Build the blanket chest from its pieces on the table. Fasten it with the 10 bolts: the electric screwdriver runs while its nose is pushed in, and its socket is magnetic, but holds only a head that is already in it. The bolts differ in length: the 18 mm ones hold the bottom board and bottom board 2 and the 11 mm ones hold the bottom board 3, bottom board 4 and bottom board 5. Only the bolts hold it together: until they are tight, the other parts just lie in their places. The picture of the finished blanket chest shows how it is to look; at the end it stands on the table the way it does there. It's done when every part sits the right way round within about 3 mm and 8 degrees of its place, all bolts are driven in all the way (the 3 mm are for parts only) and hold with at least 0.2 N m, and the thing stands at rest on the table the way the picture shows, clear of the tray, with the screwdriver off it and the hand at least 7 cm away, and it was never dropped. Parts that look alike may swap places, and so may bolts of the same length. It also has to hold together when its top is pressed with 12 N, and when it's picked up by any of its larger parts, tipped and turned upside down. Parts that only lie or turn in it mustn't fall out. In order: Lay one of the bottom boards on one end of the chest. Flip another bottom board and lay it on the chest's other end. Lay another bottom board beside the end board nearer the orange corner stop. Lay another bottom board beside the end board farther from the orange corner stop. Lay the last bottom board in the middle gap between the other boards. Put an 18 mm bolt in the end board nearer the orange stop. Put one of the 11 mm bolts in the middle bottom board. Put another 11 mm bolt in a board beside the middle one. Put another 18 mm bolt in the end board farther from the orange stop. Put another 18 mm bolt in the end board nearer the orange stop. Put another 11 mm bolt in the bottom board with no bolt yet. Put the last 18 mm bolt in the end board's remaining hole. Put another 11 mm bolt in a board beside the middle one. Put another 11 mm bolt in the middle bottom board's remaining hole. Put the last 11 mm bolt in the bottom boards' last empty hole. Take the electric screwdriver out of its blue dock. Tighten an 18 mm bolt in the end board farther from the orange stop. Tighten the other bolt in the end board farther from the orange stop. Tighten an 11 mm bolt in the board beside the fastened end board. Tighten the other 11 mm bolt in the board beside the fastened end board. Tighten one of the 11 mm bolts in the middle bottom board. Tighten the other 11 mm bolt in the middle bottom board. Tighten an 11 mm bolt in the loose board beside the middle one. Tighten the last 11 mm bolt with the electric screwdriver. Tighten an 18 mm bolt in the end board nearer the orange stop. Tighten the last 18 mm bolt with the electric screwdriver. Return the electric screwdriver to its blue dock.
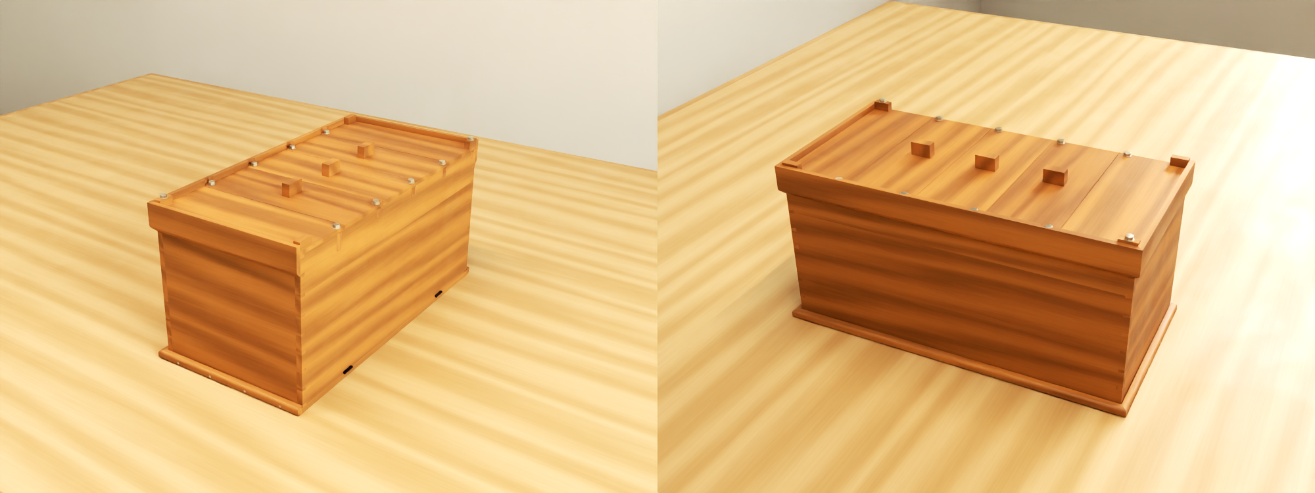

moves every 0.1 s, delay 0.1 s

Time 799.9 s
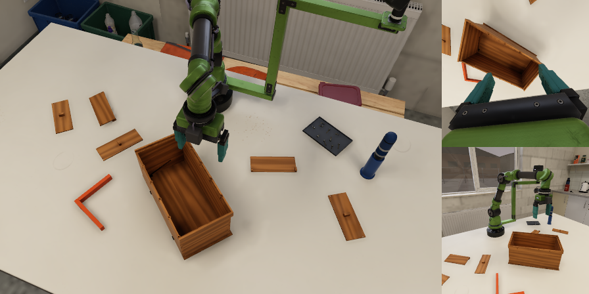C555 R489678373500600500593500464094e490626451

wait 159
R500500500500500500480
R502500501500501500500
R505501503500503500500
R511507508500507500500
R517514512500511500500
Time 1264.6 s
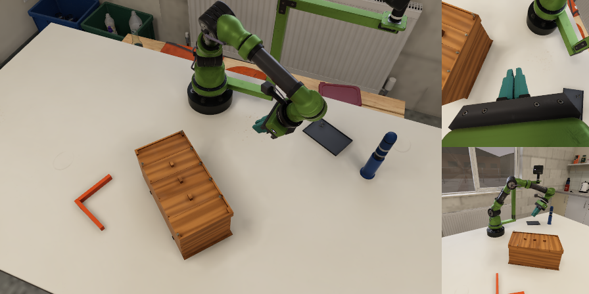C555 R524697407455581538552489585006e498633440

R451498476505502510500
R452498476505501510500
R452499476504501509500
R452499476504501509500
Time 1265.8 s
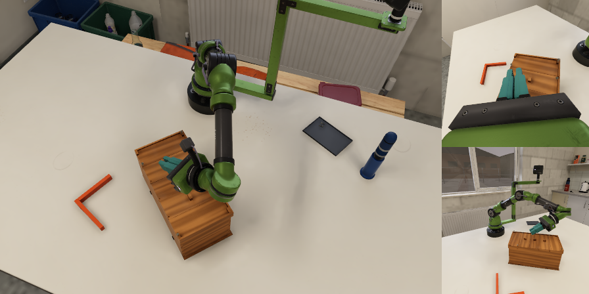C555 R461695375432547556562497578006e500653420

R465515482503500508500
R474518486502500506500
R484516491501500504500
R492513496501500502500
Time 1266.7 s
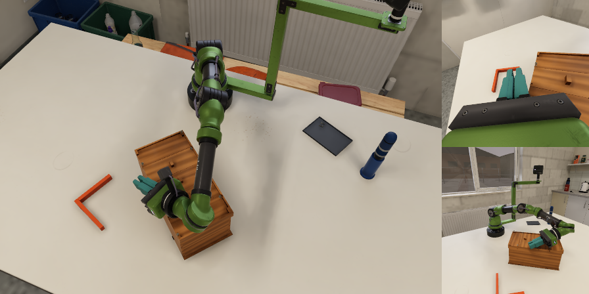C555 R446704367427536559563500578006e494674410

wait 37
R501500501
R503500504
R505500507
R508501511
R511502512
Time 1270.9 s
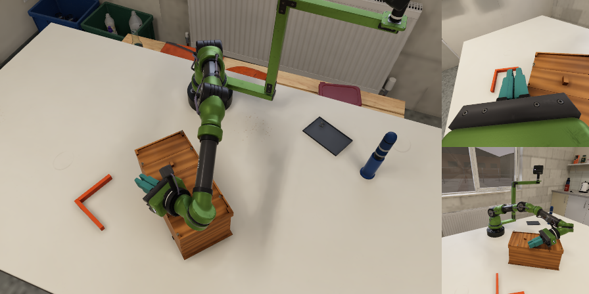C555 R447704369427536559563500578006e495671411

R510503510
R506503507
R502504503
R500504501
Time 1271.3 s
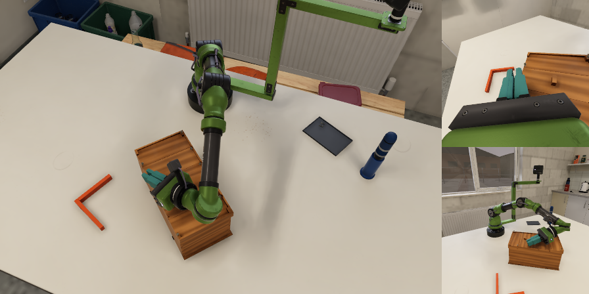C555 R451706373427536558563500578006e496664414

R500504500
hold
R501501500
R501501500
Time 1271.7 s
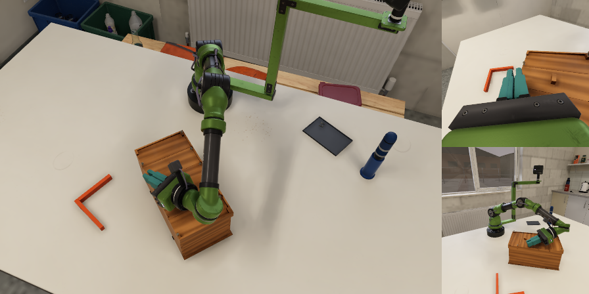C555 R451707373427536559563500578006e496664414

hold
R500500501
hold
R499500501
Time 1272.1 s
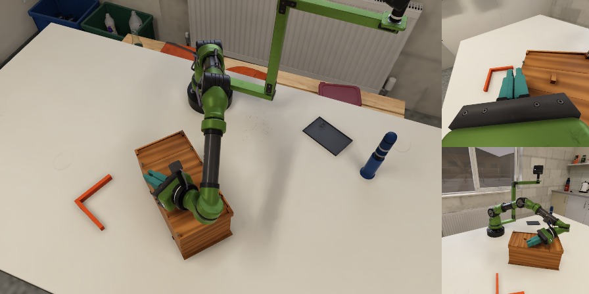C555 R451707373427536558563500578006e496664414

R498501500
hold
R500500499
R501500499
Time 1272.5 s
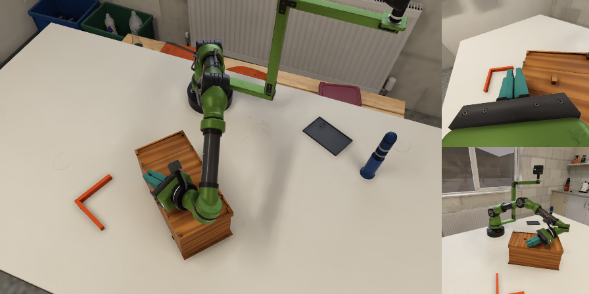C555 R451707373427536559563500578006e496664414

R501501499
R501500499
R502500500
R501500501
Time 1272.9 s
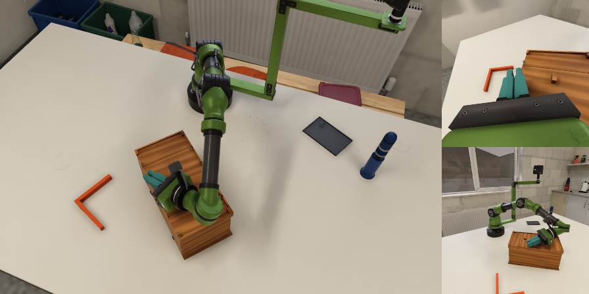C555 R451708373427536559563500578006e496665414

R500501502
hold
R499502501
R499502500
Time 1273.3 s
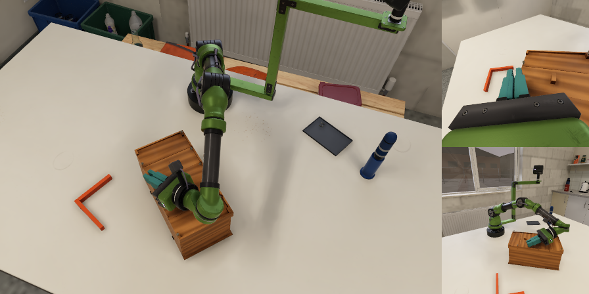C555 R451707373427536558562500578006e496664414

hold
hold
R499502500
hold
hold
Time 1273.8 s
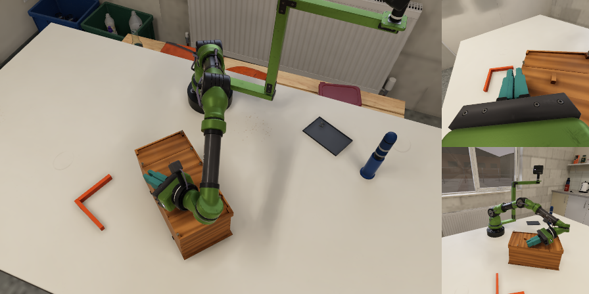C555 R451707373427535559563500578006e496664414

hold
hold
hold
hold
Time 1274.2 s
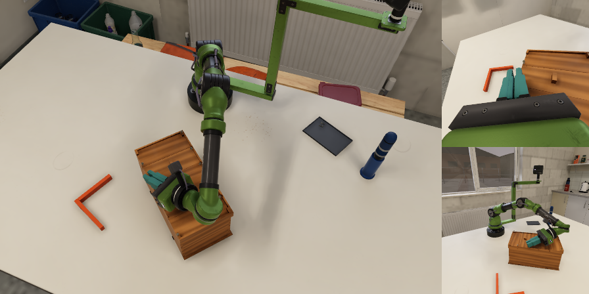C555 R451708373427536559563500578006e496665414

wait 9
R501500500
hold
Re497499500
R501501501
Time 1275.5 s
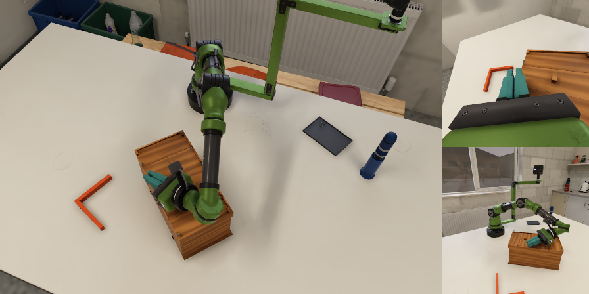C555 R451708373427536558563500578006e496665414

hold
R500501501
hold
R500501500
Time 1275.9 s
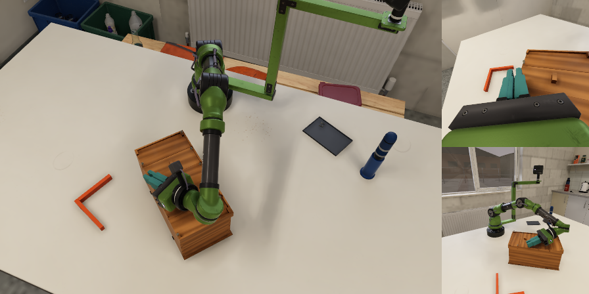C555 R451708373427536558562501578006e495664414

hold
R500501500
R500501500
R500501500
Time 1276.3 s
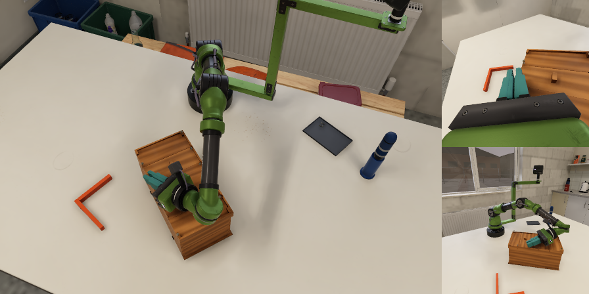C555 R451708373427536558563500578006e495665414

hold
hold
hold
hold
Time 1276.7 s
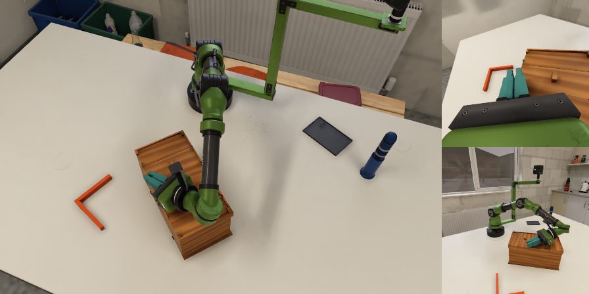C555 R451709373427536559563500578006e495665414

R500500500500500500514
hold
hold
hold
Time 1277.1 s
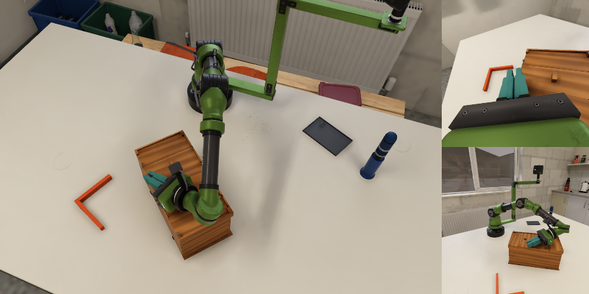C555 R451709373427536559563500578007e495665414

hold
hold
hold
hold
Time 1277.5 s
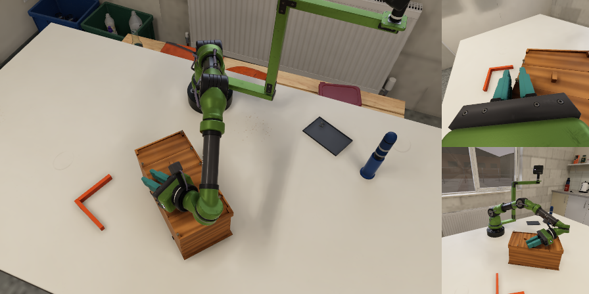C555 R451709373427536559563500578020e495665414

hold
hold
hold
hold
hold
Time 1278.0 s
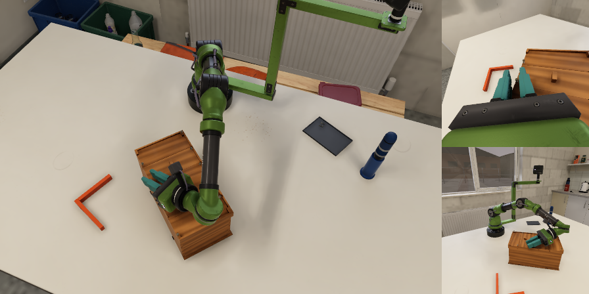C555 R451709373427536559563500578020e495665414

hold
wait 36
R500498500
R500495500
R501491501
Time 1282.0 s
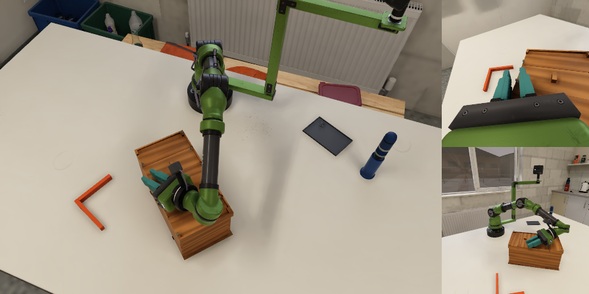C555 R451708373427536559563500578020e495665414

R503488503
R507483507
R514478511500500500490
R522476517
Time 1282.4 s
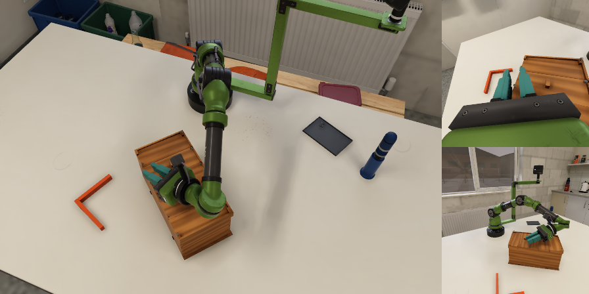C555 R454702375427536558563500578020e497661416

R528478523
R534483527e522473523
R537487530
R538491531e527480526
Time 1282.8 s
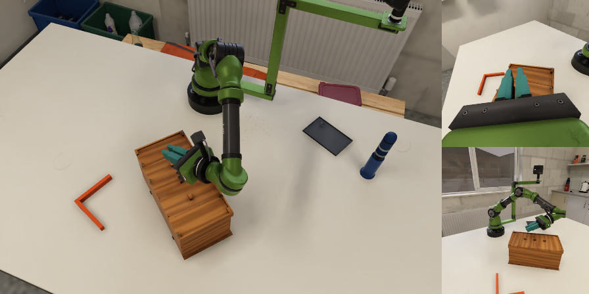C555 R467693386427536558562500578010e504649425

R539494532
R540497532502500497500
R541499531503498493500
R541501531506495488500
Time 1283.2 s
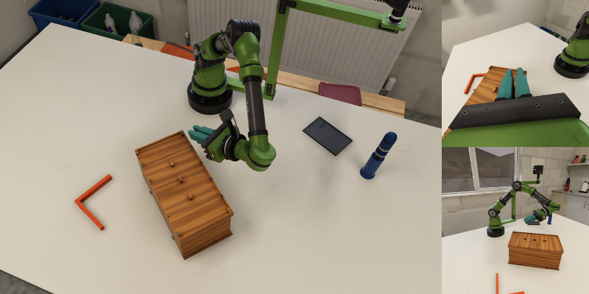C555 R484690400427537558561497579010e514640436

R540502530509493484500
R540503529511490479500
R540503528512487475500
R539503527512485474500
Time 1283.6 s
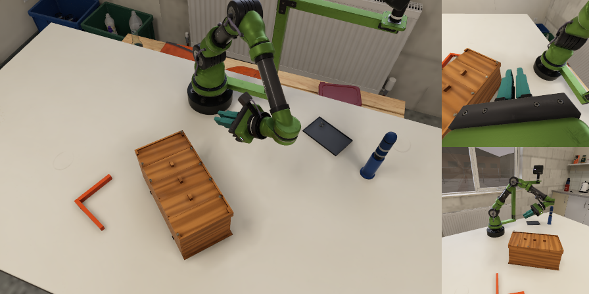C555 R501691413431549554546471584010e515633447

R539504526512484474500e487488515
R538504525511483475500
R538504523510482476500
R539504522510481476500
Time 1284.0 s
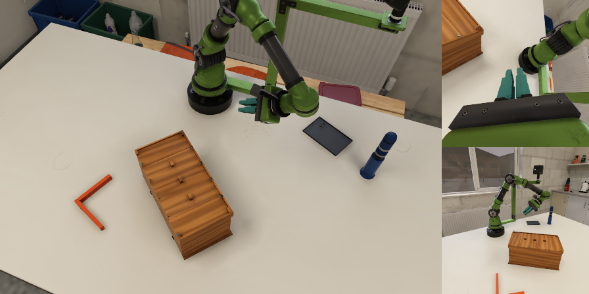C555 R518693424440565547507445584010e510627454

R539504521509480476500
R539504521508479477500e494495508
R540504521507478478500
R541505521506477479500
